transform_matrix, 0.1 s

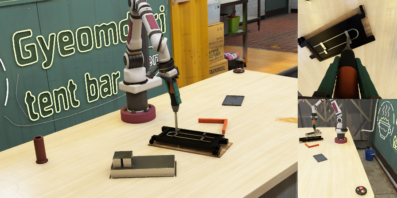R 351 -87 186, 5 24 -97, -97 23 0, 34. Camera 1545 -1274 748, -72 63 -31, 67 74 -7
matrix: -0.220 -0.974 0.052 0.351 -0.945 0.226 0.235 -0.087 -0.241 0.003 -0.971 0.186; gripper: 0.034

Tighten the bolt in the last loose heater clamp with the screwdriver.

matrix: -0.221 -0.974 0.052 0.351 -0.945 0.227 0.235 -0.087 -0.241 0.003 -0.971 0.186; gripper: 0.024
